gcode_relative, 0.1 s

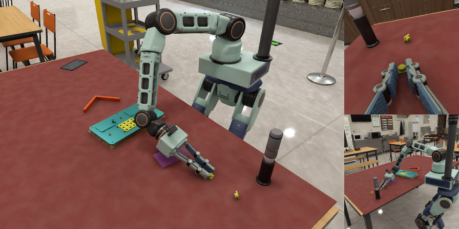R 537 247 19, -6 93 -37, 100 7 0, 18. Base. Camera 1086 568 671, -63 -54 -56, -65 76 -1

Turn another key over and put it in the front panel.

G91 G1 X-0.9 Y-2.0 Z8.0 A-0.3 B0.4 C0.0 S12.6
